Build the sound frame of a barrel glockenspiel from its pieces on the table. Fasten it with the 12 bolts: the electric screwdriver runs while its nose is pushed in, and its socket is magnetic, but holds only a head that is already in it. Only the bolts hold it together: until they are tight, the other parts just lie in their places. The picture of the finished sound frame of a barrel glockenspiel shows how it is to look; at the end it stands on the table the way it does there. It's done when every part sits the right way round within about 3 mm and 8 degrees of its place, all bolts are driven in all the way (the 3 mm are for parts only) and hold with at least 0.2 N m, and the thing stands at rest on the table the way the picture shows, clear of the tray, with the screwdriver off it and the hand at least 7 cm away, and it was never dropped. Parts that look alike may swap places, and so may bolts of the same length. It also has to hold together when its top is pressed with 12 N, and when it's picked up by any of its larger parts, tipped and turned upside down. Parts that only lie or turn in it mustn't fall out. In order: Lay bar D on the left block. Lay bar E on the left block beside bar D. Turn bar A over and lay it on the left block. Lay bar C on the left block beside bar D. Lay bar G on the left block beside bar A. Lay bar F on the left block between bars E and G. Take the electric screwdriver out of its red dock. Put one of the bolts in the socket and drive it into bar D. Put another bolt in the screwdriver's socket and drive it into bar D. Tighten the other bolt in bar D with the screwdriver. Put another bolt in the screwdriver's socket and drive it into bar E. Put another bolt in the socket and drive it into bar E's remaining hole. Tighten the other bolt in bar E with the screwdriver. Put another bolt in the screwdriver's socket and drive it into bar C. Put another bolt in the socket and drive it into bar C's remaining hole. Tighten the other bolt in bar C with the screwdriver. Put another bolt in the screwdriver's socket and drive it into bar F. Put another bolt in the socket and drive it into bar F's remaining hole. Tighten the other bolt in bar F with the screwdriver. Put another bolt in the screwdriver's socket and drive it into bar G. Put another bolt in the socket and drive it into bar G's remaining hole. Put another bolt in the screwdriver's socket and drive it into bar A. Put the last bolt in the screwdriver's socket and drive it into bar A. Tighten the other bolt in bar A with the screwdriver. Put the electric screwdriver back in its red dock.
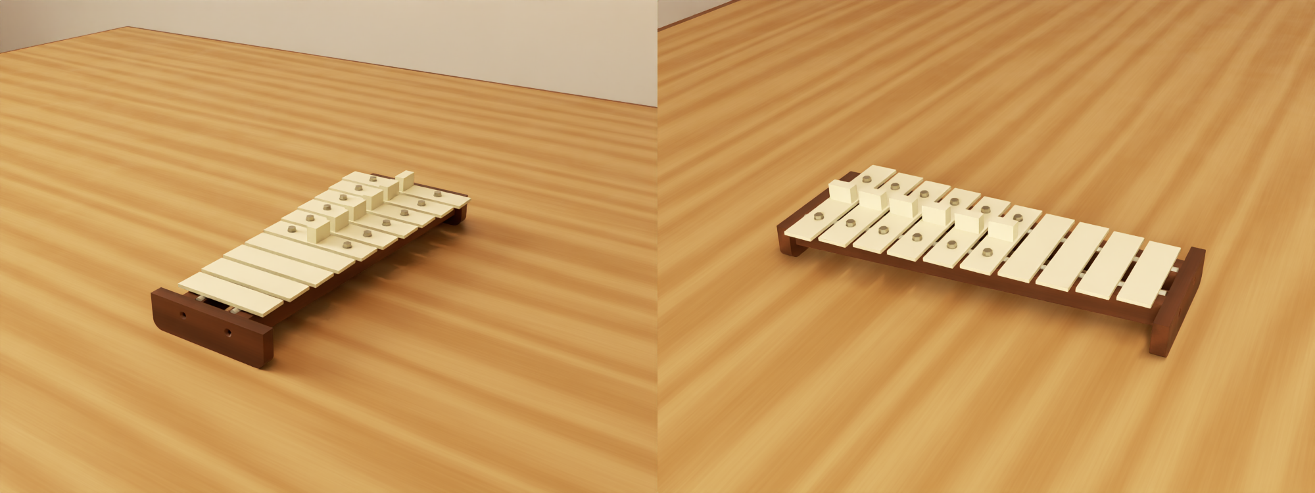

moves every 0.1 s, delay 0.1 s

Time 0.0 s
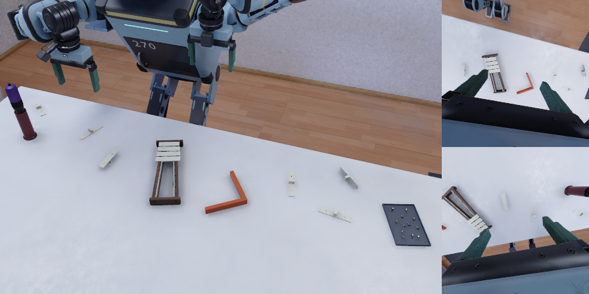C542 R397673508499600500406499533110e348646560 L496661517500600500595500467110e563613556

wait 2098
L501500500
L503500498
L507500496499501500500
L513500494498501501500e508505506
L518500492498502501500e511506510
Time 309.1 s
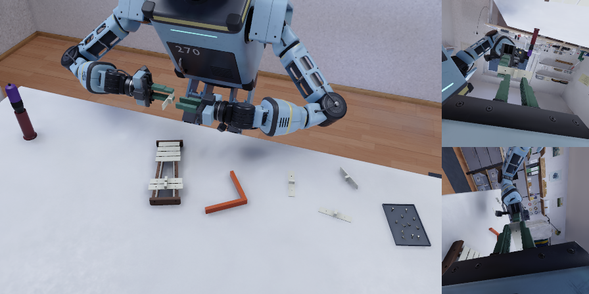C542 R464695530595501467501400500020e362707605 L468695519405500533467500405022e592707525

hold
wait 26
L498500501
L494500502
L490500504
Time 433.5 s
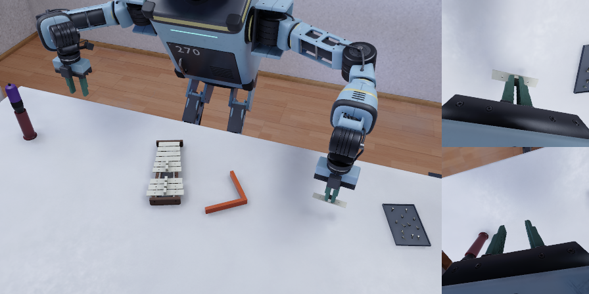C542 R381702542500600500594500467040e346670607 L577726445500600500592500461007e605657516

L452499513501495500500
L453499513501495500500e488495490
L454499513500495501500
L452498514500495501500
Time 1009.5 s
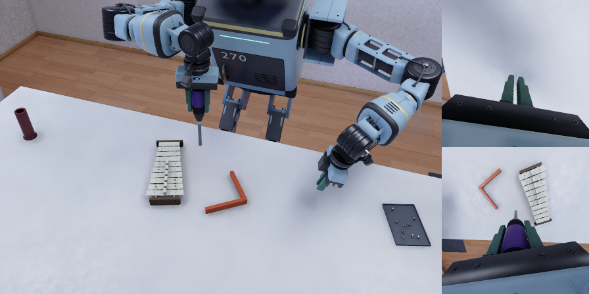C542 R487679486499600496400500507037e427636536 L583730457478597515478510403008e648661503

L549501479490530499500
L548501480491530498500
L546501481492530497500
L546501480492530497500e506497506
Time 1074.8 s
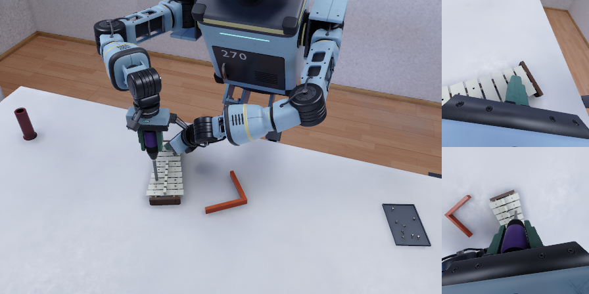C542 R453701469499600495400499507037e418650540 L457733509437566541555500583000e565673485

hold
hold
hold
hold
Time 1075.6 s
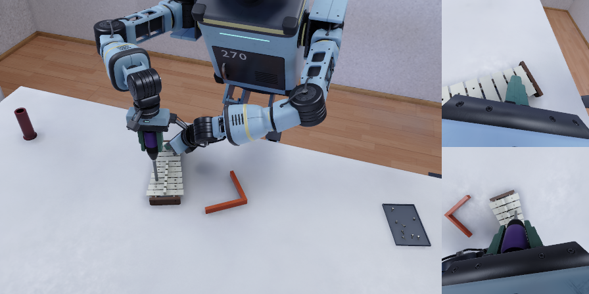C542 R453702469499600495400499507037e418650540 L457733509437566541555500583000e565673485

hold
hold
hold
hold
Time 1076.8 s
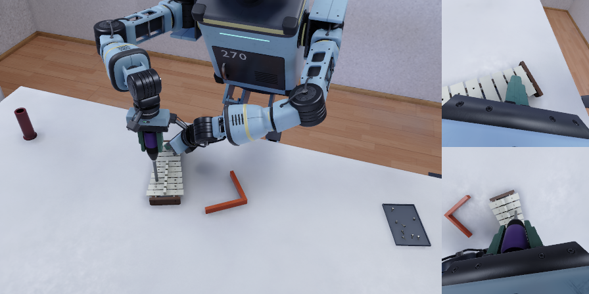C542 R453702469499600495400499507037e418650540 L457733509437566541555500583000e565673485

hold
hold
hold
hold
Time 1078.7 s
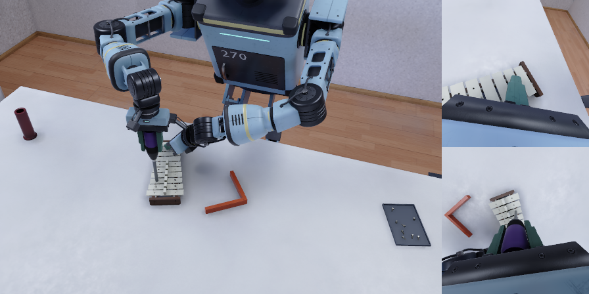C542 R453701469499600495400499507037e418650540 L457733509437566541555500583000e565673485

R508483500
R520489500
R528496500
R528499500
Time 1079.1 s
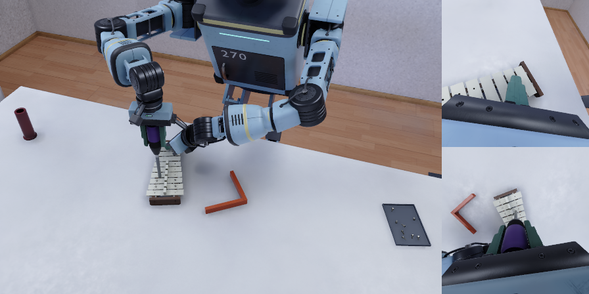C542 R459696470499600496400500507037e421647537 L457733508437566541555500583000e565673485

R522502500
R512506500
R504509500
R501508500 L501508501
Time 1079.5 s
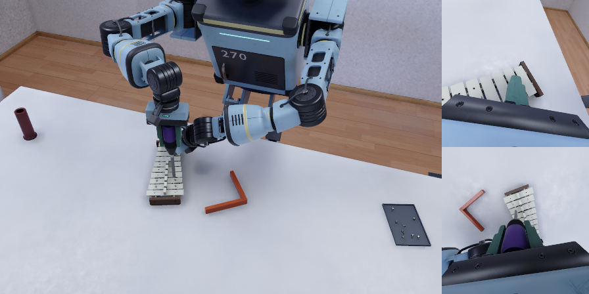C542 R467698470499600496400500507037e424649535 L457733508437566541555500583000e565673485

R500505500
R499504499
R499504499
R499505500
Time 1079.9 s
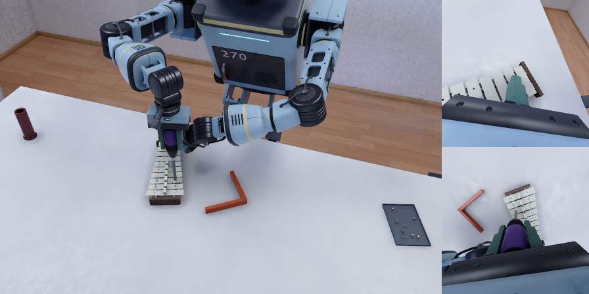C542 R467700470499600496400500507037e424649535 L457733508437566541555500583000e564673485

R500507500
R500508500
R499508500
hold
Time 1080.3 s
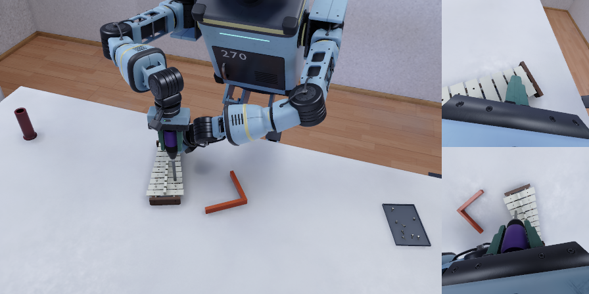C542 R467702470499600495400500507037e424650535 L457733509437566541555500583000e564673485

hold
hold
hold
hold
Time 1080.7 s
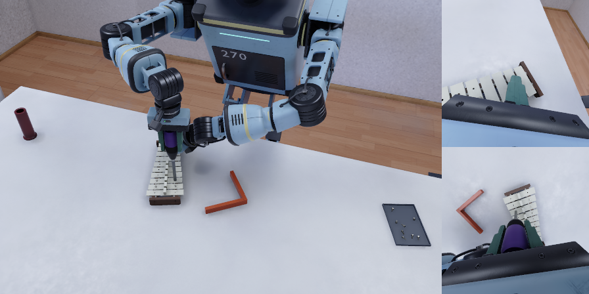C542 R467702470499600495400500507037e424650535 L457733509437566541555500583000e564673485

hold
hold
hold
hold
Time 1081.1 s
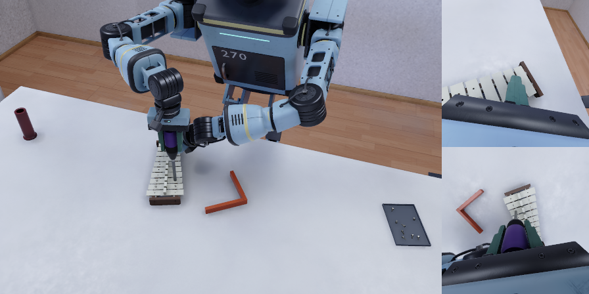C542 R467702470499600495400500506037e424650535 L457733509437566541555500583000e564673485

hold
hold
hold
hold
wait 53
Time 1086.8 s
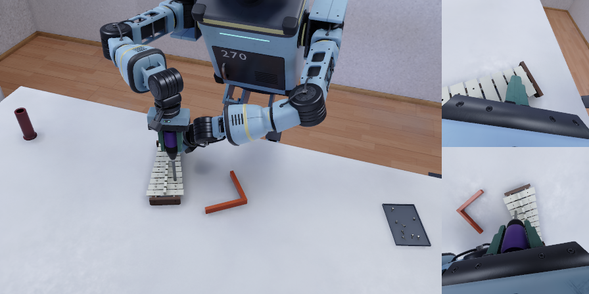C542 R467702470499600495400500507037e424650535 L457733509437566541555500583000e564673485

hold
hold
hold
hold
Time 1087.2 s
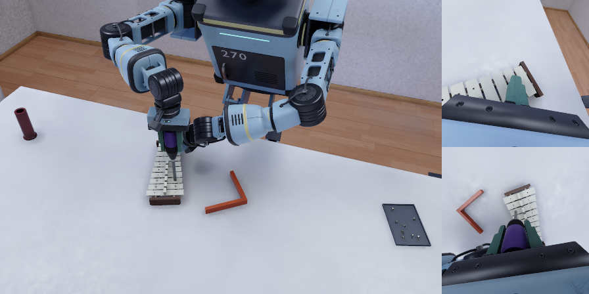C542 R467702470499600495400500507037e424650535 L457733509437566541555500583000e564673485

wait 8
R499502500
R499498500
R499493500
R500488500
R500484500
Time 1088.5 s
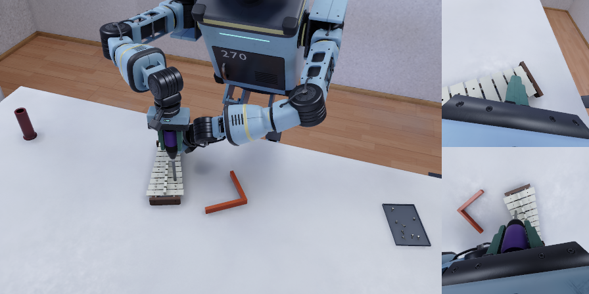C542 R467700470500600496400500507037e424649535 L457733508437566541555500583000e564673485

R500489500
R500494499 L502504501
L502498500500501498514
L505489499499501499509
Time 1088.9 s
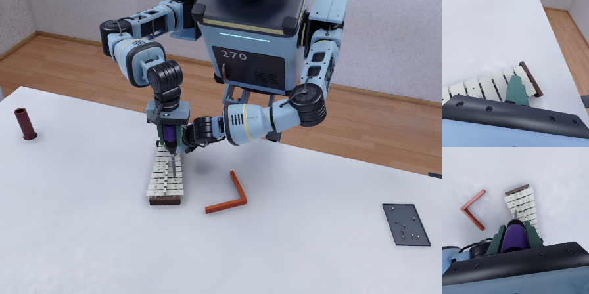C542 R467696470499600496400500507037e424647535 L457733509438567542555500583000e565672485

L508480497498501500500
R502497502 L522484492495503499500
R505495505 L536492486493506499500
R510490509 L545499482491507499500e535485491
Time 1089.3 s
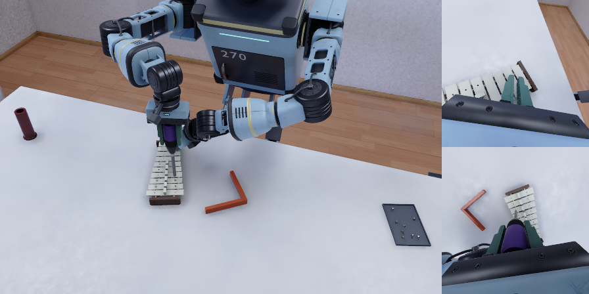C542 R468695470499600496400500507037e424647536 L464727506440570540559504581008e573666481

R515486512 L548502482490508498500
R520482516 L548502482491508498500
R523479519 L549503482491508498500
R524477519 L549502481491508498500e538489499
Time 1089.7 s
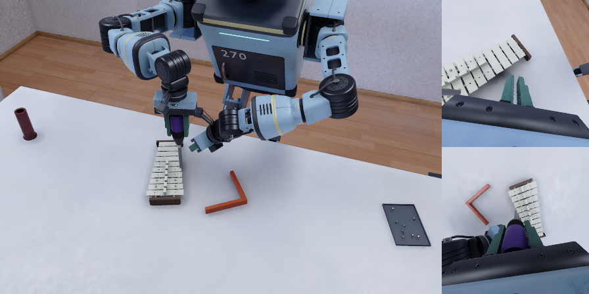C542 R475689476499600496400500507037e425643536 L485727498446576536568513573008e591660479

R524480519e506485499 L548502482491508498500
R521483516 L548503481491509497500
R516485512 L548503481492509497500
R511491509 L549504481492509497500
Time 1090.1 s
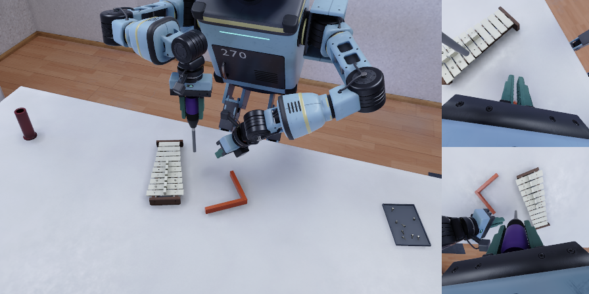C542 R484681484499600495400500507037e427637535 L507728490453583531577520561008e607656481

R507493506 L547501481492509498500
R503496504 L547502481492509497500
R501498501 L547502482492509497500
L547502481492509497500e530494512
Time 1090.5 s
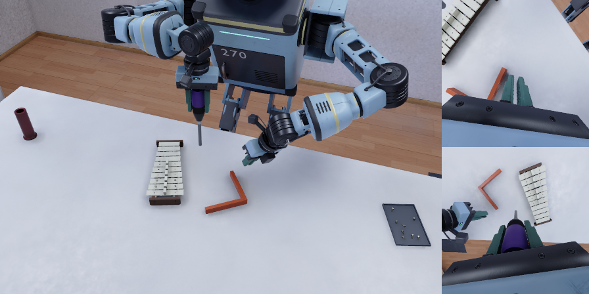C542 R487678486499600496400500507037e427636535 L529729482461588527585524547008e623655486

L547501481493510496500
L548501482493510496500
L548501481493509497500
L549502481493509496500e525497516
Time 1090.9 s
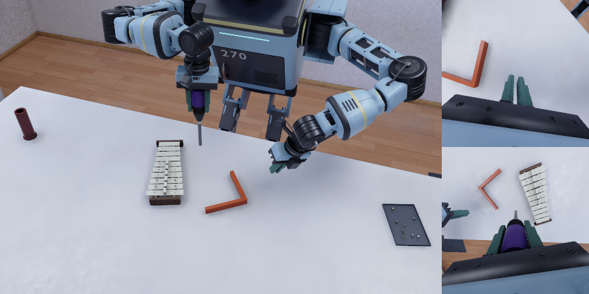C542 R487678486499600496400500507037e427637535 L550730474468592521592524531008e636654493

L548502482493510496500
L548501482493510496500
L549501481494510496500
L549501480494510495500
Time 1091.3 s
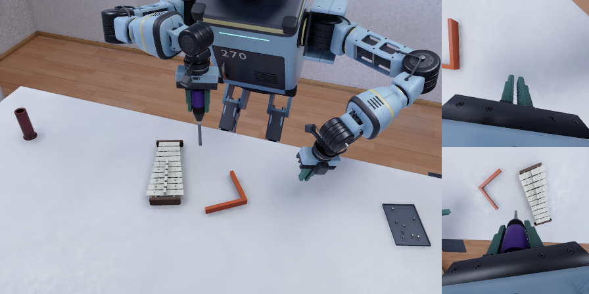C542 R487679486499600496400500507037e427637535 L572730466476596516597521514008e646654501

L549502481494510495500e515498514
L549501481494510495500
L549501482495510495500
L549501482495510495500
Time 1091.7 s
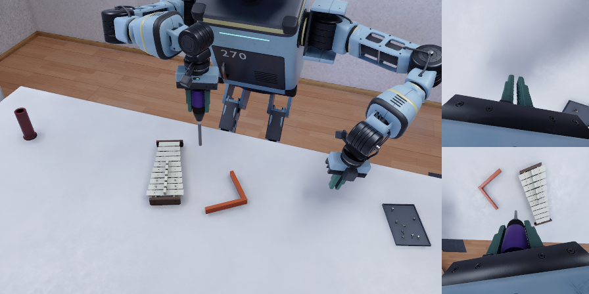C542 R487679486499600496400500507037e427637535 L594731458485598510599515497008e652654507

L548501481495510495500
L548501481495511495500
L548502482495510495500
L545503483495509495500
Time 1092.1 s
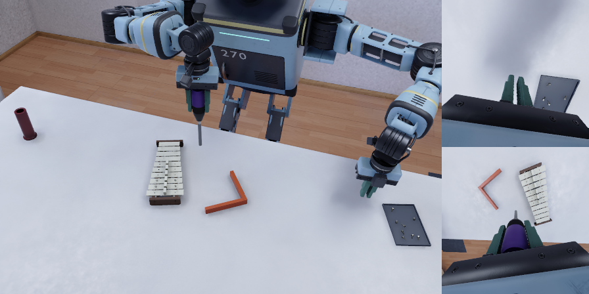C542 R487679486499600496400500507037e427637535 L616731450493600505598507481008e656655512

L540504484496509495500
L527508489498506496500e499499499
L514514494499503498500
L505515497499501499500
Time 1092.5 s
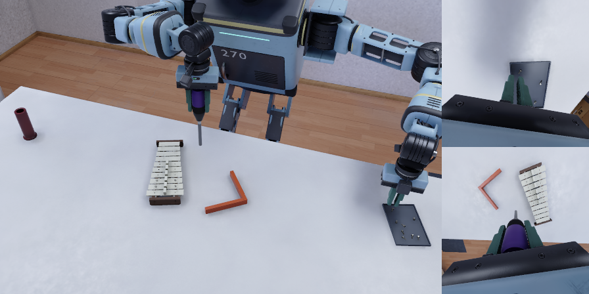C542 R487678486499600496400500507037e427636535 L630734444499600501595501470008e657656512

L501513500
L500507500
hold
hold
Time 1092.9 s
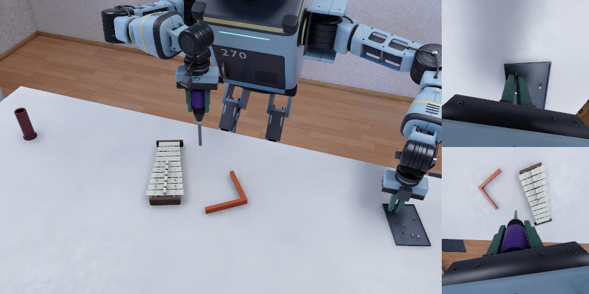C542 R487679486499600496400500507037e427637535 L631739444500600500595500470008e656656512

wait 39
L500501500500501500500
L499504500500502500500
L499506500500502500500
L499507500
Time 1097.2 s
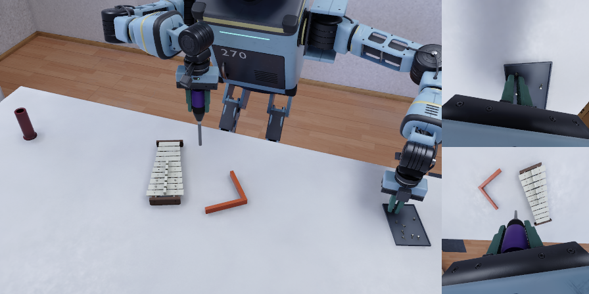C542 R487679486499600496400500507037e427637535 L631740444500600500595500468008e656657511

L500506500500501500500
L500503500
hold
L500500500500500500492
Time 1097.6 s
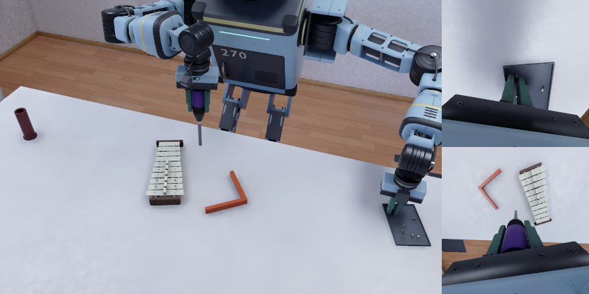C542 R487679486499600496400500507037e427637535 L631742444500600500594500467008e655657511

hold
hold
hold
hold
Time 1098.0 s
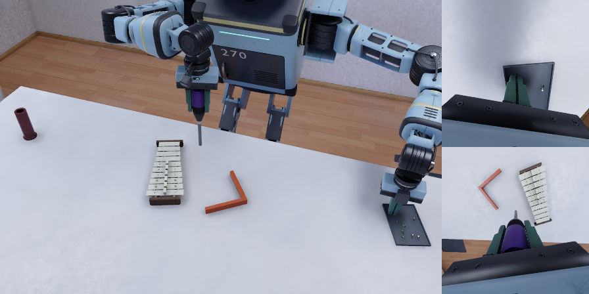C542 R487679486499600496400500507037e427637535 L631742444500600500594500467002e655657511

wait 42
L500497500
L500491500
L497484501500499501500
L494477502501498502500
L483479506502495504500
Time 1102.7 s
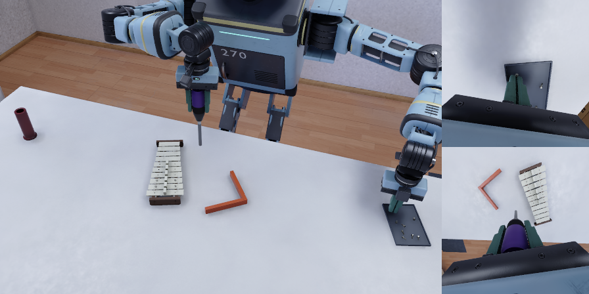C542 R487679486499600496400500507037e427637535 L630737444499600500595501468002e657656512

L466487511504490509500
L455493515506486512500
L450496517507484513500
L448497517508484513500e495498494
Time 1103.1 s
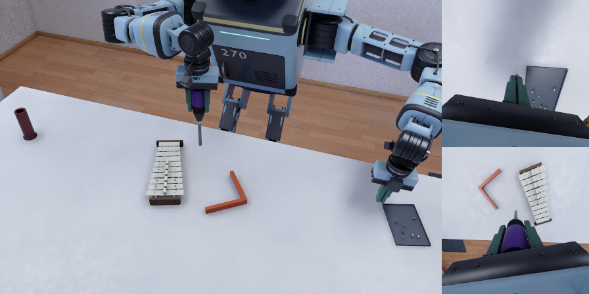C542 R487679486499600496400500507037e427637535 L614731449485599505598516485002e656656512

L448497517509485513500
L448497517510485513500
L448499517511485512500
L448497515511485512500e491502490
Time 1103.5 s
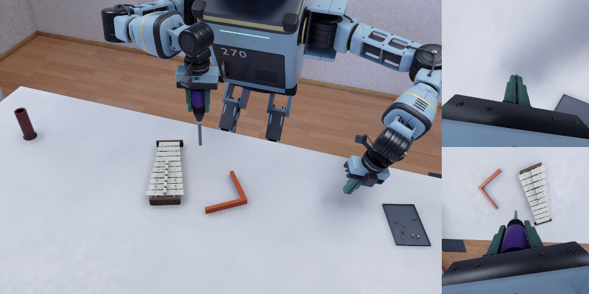C542 R487679486499600496400500507037e427636535 L591730456465593513593534511002e653657509

L447497516512485512500
L448496516512486512500
L449496516513487511500e488505488
L449495516514487511500
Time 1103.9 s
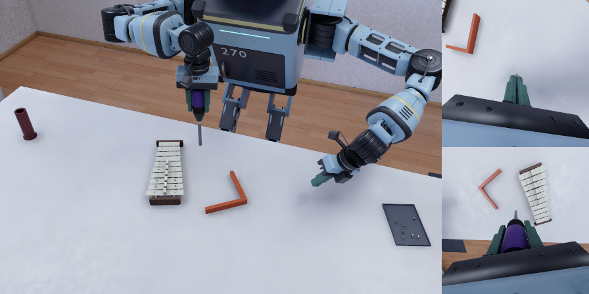C542 R487679486499600496400500507037e427636535 L568729463446582519581545538002e648658503

L450496515515488511500
L450496516515489511500e484509487
L451496516515489510500
L450495516516489510500
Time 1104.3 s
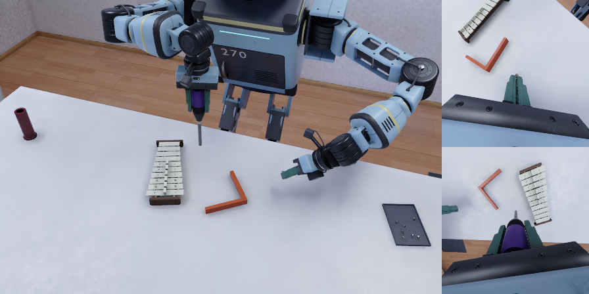C542 R487679486499600496400500507037e427637535 L545727470430567525564545562002e641662497

L450495516517490510500
L450496516518491510500
L450496516518492509500e477530492
L451495515518493509500e477538496
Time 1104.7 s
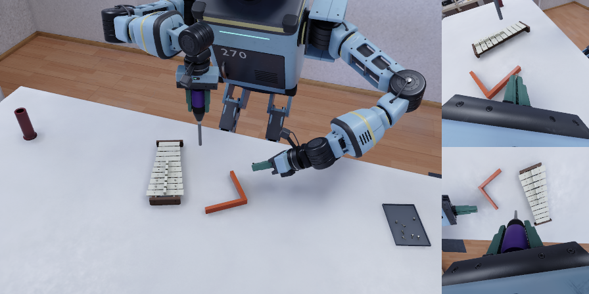C542 R487679486499600496400500507037e427637535 L523725476417548529548534581002e631672492

L451495515519493510500e475543500
L452495514518494509500e472544504
L454495514517495508500e470544508
L460496512516496507500e472540510
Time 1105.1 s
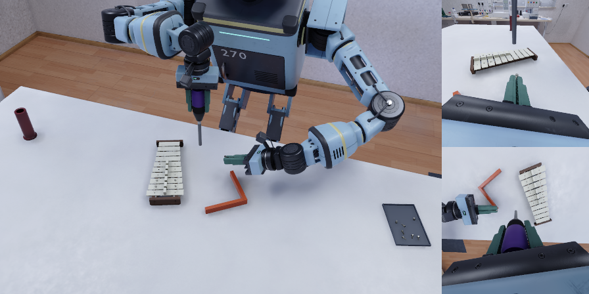C542 R487678486499600496400500507037e427637535 L501722483409528532537515592002e619691493

L468497511514497506500
L478498508509498505500
L485498505505499503500
L492499503503499501500
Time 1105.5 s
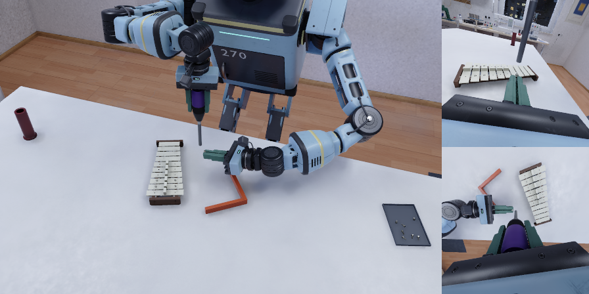C542 R487679486499600496400500507037e427637535 L488721487406514532533501594002e610700496

L497500501
hold
hold
hold
